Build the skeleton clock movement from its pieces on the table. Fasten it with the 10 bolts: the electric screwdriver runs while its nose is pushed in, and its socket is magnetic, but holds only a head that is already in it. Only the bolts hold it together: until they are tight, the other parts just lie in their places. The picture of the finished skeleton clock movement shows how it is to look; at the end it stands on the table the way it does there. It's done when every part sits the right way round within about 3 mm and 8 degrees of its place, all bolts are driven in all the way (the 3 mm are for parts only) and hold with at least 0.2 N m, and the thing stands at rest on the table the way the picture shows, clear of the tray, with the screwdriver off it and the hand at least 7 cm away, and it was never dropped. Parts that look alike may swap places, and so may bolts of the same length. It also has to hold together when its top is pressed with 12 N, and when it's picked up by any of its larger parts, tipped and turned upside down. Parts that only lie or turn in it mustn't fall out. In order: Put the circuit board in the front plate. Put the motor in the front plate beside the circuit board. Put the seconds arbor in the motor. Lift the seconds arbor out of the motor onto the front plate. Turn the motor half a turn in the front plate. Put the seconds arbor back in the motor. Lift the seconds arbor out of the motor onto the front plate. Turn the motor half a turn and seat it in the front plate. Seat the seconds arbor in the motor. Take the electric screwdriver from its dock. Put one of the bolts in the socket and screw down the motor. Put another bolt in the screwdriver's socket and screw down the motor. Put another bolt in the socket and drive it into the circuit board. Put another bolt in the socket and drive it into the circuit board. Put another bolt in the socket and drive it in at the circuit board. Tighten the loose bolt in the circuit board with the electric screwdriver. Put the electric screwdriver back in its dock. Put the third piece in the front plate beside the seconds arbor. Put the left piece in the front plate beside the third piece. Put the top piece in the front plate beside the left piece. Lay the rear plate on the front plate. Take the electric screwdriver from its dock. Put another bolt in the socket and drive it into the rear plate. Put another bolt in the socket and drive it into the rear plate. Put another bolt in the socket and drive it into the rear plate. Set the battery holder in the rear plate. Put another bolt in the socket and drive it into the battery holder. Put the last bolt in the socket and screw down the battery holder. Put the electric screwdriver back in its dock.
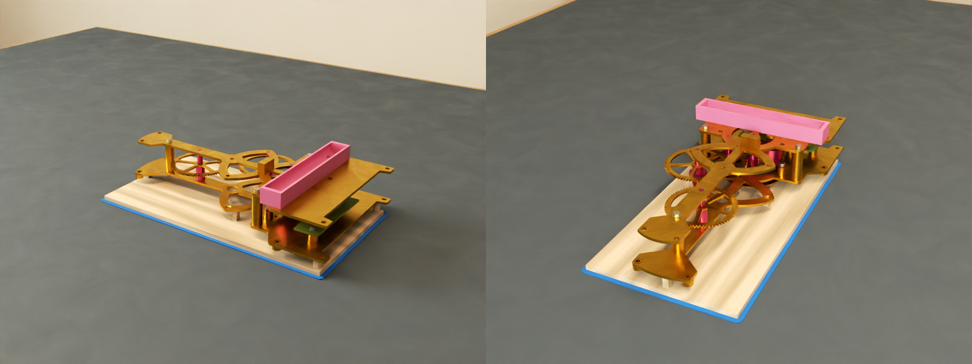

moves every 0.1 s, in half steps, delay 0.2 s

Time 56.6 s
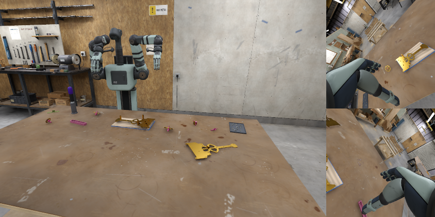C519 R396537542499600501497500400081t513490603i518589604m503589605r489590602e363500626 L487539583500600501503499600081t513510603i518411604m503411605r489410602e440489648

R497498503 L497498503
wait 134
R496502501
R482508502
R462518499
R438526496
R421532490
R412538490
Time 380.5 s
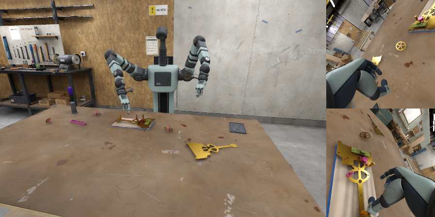C519 R438607535497600500549502413034t513508593i513573598m505537562r492534555e398519608 L555585537502600497542501591008t515475591i515446592m505464562r492466555e567494615

R523500514500474497500t501510499i501491499 L412538476491510497500
R523500514501474499500t501509500i501490500 L410538475493510499500
R523498514500472500500 L409536474494508497500
R523498514500474500500i500495500 L415534473493508496500
R524498512501474499500t499498500i500498500 L416532475491510497500
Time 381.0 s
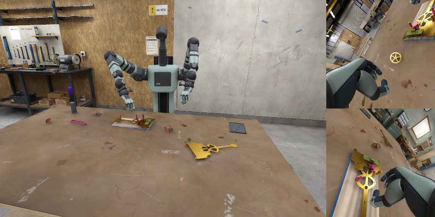C519 R444607538498600500569501428013t514523591i514559591m505537562r492534555e398520607 L530595530504600491550506587008t515475591i515446592m505464562r492466555e552499602

R526498514501474499500t499496499i501495499m500500499r500500499 L417532473493510499500
R524502512501474499500t500501498i501492497m500500497r500500497 L415534471493508499500
R521512509501476499500t501505497i502490496 L412538471491508497500
R517520508501482499500t501506498i501493498m500500497r500500498 L415536473491508497500e462550461
R510520507500490500500t501505499i501497500m500500497r500500498 L430528477494508497500e487546462
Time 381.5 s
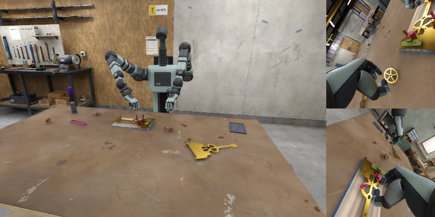C519 R451608541500600501586501449006t514525589i516549589m505536560r492534553e400521604 L504606522506598484557510581008t515475591i515446592m505464562r492466555e536509593

R507516504t500499502i499507503m500500502r500500503 L449520481496506499500e495538468
R504514504t500497502m500501503 L464514488497504500500
R503510503m500500504 L474510492497502500500e498524482
R500506503i499502501 L487506496497502500500
hold
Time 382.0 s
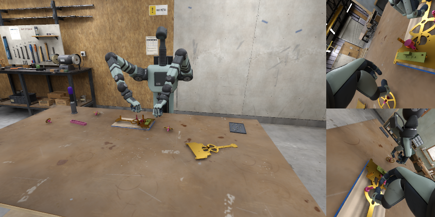C519 R452613542500600501588501453006t515526590i515553591m505537560r492534555e401523601 L491612517507598480561512578008t515475591i515446592m505464562r492466555e533517586

R501498501
hold
hold
hold
hold
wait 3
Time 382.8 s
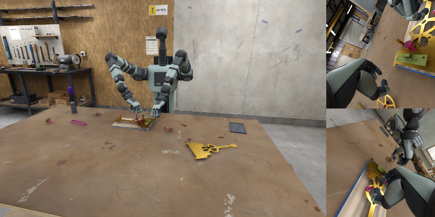C519 R452614542500600501588501453008t515525590i515554592m505536562r492534555e401523601 L490612516506598479562512578008t515475591i515446592m505464562r492466555e533518586

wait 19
R501502501
R501508504499500499500
R503514506497500497500
R504518507494500497500
R506520506494500497500
R504520504
R504516501
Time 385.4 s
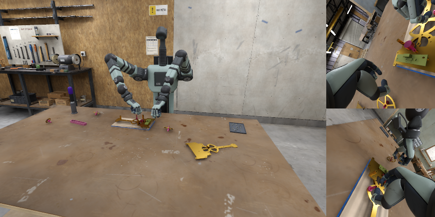C519 R453617543501600498588498453008t515525590i515554592m505536562r492534555e399526600 L490612516506598479562512578008t515475591i515446592m505464562r492466555e533518586

hold
R501502501
hold
hold
hold
hold
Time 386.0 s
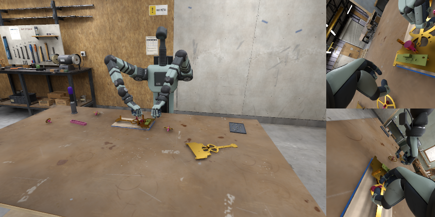C519 R453620543502600497588497453007t515525590i515554592m505536562r492534555e400527599 L490612516506598479562512578008t515475591i515446592m505464562r492466555e533518586

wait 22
Rt500503500i501497500
Rt500505500i501495500
Ri501495500
Ri500495500
Ri500495500
Rt500502501i501495500
Rt500498500
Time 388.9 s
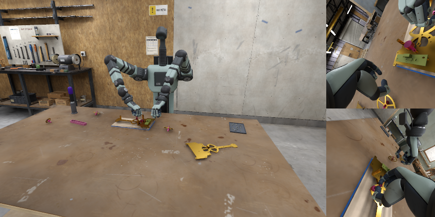C519 R453620543502600497588497453000t515530590i515547592m505536562r492534555e400527599 L490612516506598479562512578008t515475591i515446592m505464562r492466555e533518586

Rt500501499i500498498m500500499r500500499
Rt500502498m500500498r500500497
Rt500505498i500497498m500500497
Rm500500497
Rm500500497r500500498
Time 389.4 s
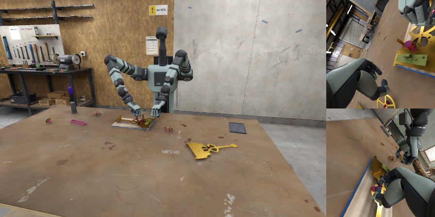C519 R453620542502600497588497453000t515530590i516545592m505536560r492534553e400527599 L490612516506598479562512578008t515475591i515446592m505464562r492466555e533518586

Rr500500498
Rm500500498
Rm500501498r500501498
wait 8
Rt501503499i501498499
Rt500501500i500499500
Rt500499500i500501500
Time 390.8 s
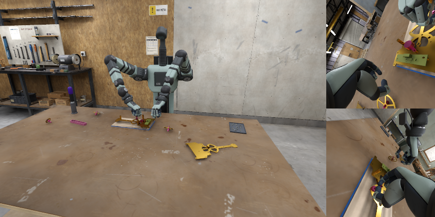C519 R453620543502600497588497453000t515530590i516545592m505537556r492535549e400527599 L490612516506598479562512578008t515475591i515446592m505464562r492466555e533518586

hold
Rt500498500i500501500
Ri500502500
Rt500497500i499504500m500500501r500500501
Rt500497500i499506500m500499503r500499503
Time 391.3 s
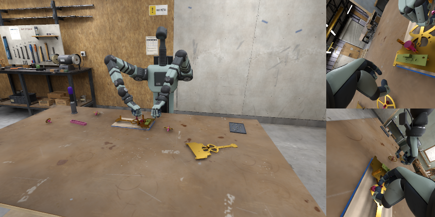C519 R453620543502600497588497453001t515529590i516546592m505537556r492535549e400527599 L490612516506598479562512578008t515475591i515446592m505464562r492466555e533518586

Rt500498500m500500504r500499504
Rm500500504r500499504
Rm500499503
Rm500500503r500500502
Rt500501500
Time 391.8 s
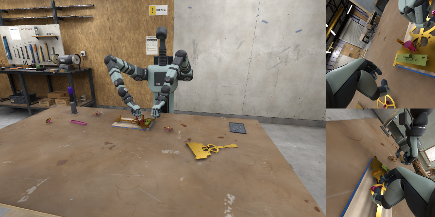C519 R453620543502600497588497453006t515526590i515553592m505537560r492534554e400527599 L490612516506598479562512578008t515475591i515446592m505464562r492466555e533518586

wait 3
R501498501
R500498500
hold
R500498500
hold
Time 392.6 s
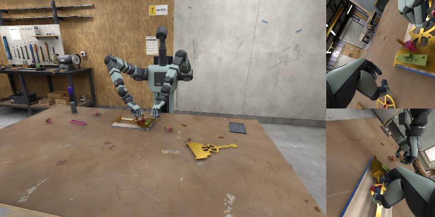C519 R453620542502600497588497453006t515527590i515553592m505537562r492534555e400527599 L490612516506598479562512578008t515475591i515446592m505464562r492466555e533518586

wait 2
Rt500502500i500496500
Rt500504500i501495500
Ri501494499
Rt500503500i501494499
Rt500503500i500495500
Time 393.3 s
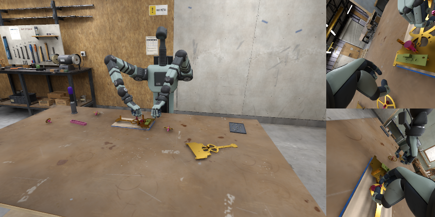C519 R453620542502600497588497453000t515530590i516548592m505537562r492534555e400527599 L490612516506598479562512578008t515475591i515446592m505464562r492466555e533518586

Rt500499499i500499499
Rt500502498i500498498m500500498r500500498
Rm500500497
Rt501504499i501497499r500500497
Rm500500497
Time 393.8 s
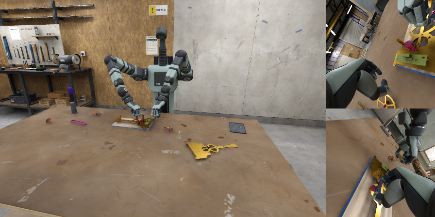C519 R453620542502600497588497453000t514530590i516546591m505537561r492534554e400527599 L490612516506598479562512578008t515475591i515446592m505464562r492466555e533518586

Rr500500498
Rm500500497r500500498
Rr500501498
hold
hold
hold
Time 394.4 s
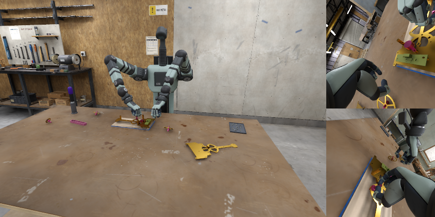C519 R453620542502600497588497453000t515531590i516546592m505537556r492535550e400527599 L490612516506598479562512578008t515475591i515446592m505464562r492466555e533518586

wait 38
R503498503496500499500
R503496503493500499500
R501490504494500500500i500497498
R501486504
R503486503
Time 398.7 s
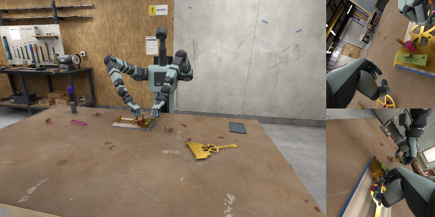C519 R453619542502600494588495453000t515531590i516546592m505537556r492535550e399527600 L490612516506598479562512578008t515475591i515446592m505464562r492466555e533518586

R501486501
R501486501e496502504
R501488504
R503488506
R504488501
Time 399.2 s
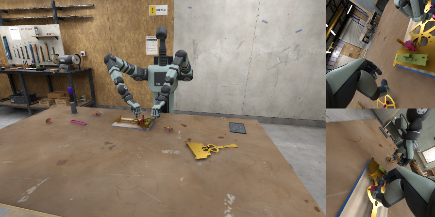C519 R453616542502600494588495453000t515531590i516546592m505537556r492535550e398526602 L490612516506598479562512578008t515475591i515446592m505464562r492466555e533518586

R508492494
R514496486
R522500477
R530500468
R533498465
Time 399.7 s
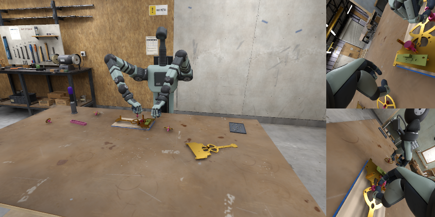C519 R456615539502600494588495453000t515531590i516546591m505537556r492535550e400526600 L490612516506598479562512578008t515475591i515446592m505464562r492466555e533518586

R532496467
R526498475
R517504486
R510508496
R503508500
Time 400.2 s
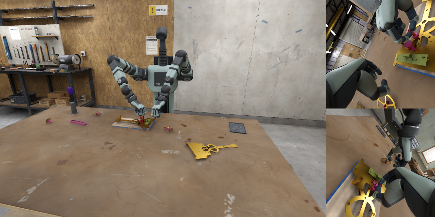C519 R462616531502600494588495453000t515531590i516546591m505537556r492535550e407527593 L490612516506598479562512578008t515475591i515446592m505464562r492466555e533518586

R501504501
hold
hold
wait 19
R501498501497500500500
R501498501493500499500
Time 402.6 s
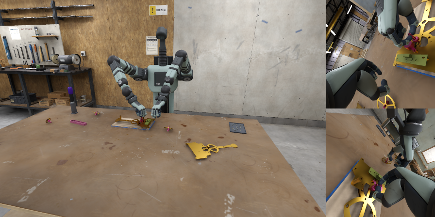C519 R463617531502600494588495453000t515531590i516546591m505537556r492535550e408528592 L490612516506598479562512578008t515475591i515446592m505464562r492466555e533518586

R503498503490500496500
R503498503489500497500
R503498503491500497500
hold
hold
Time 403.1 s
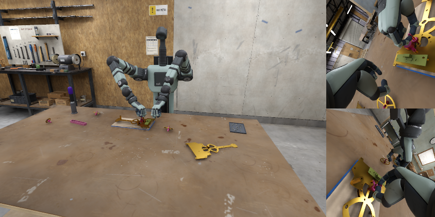C519 R463617531504599486588490453000t515531590i516546591m505537556r492535550e405529594 L490612516506598479562512578008t515475591i515446592m505464562r492466555e533518586

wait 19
R500500503
R499500501
R499500501
hold
R501500501
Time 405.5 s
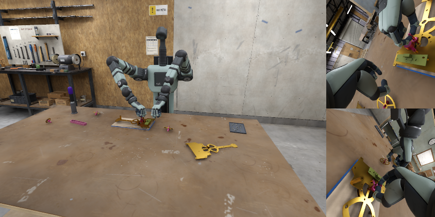C519 R462617531505599486588489453000t515531590i516546591m505537556r492535550e405529594 L490612516506598479562512578008t515475591i515446592m505464562r492466555e533518586

R503500503
R503500503
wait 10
R501500501
hold
R501500501
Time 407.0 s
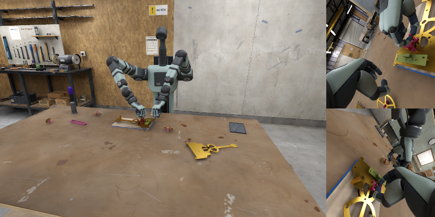C519 R463617531505599486588489453000t515531590i516546591m505537556r492535550e405529594 L490612516506598479562512578008t515475591i515446592m505464562r492466555e533518586

R501500501
Ri500497499
hold
R501498501
hold
